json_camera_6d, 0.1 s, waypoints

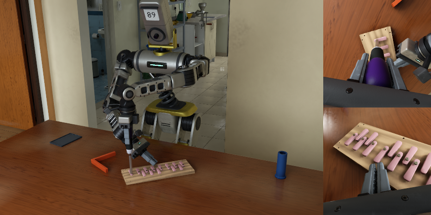R -36 251 1710, 74 65 -19, -48 30 -83, 3. L -138 135 1581, 2 94 33, 20 -32 92, 34. Base. Camera 829, -2 -94 -33
{"right": {"position": [-0.036, 0.251, 1.710], "rotation": [0.478, -0.703, -0.526, -0.476, 0.296, -0.828], "gripper": 0.003}, "left": {"position": [-0.138, 0.135, 1.581], "rotation": [-0.980, -0.045, 0.196, 0.200, -0.324, 0.925], "gripper": 0.034}, "base": [0.000, 0.000, 0.000]}

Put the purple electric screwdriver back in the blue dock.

{"right": {"position": [-0.037, 0.256, 1.713], "rotation": [0.485, -0.696, -0.529, -0.475, 0.298, -0.828], "gripper": 0.007}, "left": {"position": [-0.138, 0.136, 1.581], "rotation": [-0.981, -0.043, 0.189, 0.193, -0.331, 0.924], "gripper": 0.024}, "base": [-0.001, 0.000, 0.000]}
